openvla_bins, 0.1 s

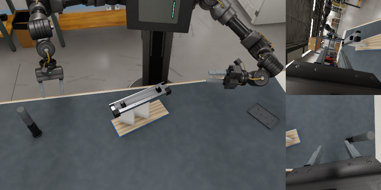R -410 -7 1080, 0 92 40, -91 17 -37, 70. L 300 -82 1054, -100 -4 2, -1 62 79, 38. Base. Camera 1099, 1 -62 -78

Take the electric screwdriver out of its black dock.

111 129 124 127 148 145 162 128 128 128 128 128 128 89 128 128 128
